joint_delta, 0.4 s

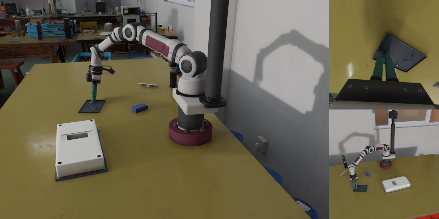R joints 53 68 52 -7 65 -86, 373 -426 777, 17 3 -98, -17 99 0, 6. Camera 314 918 1303, -20 -89 -41, -97 22 0

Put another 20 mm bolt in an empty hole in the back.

R501488484486569521494
